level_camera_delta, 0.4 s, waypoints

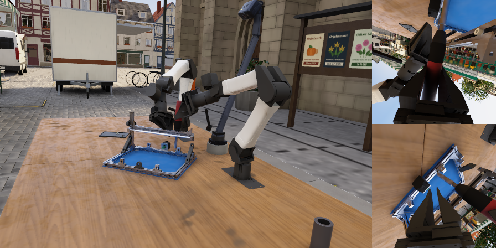R -59 318 1238, 14 82 -56, 66 -50 -57, 13. L -22 228 1192, -90 36 25, -26 2 -97, 31. Camera 408, 1 21 98, 100 -5 0

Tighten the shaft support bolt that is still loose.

R500500500500500500500 L503501498500500500490
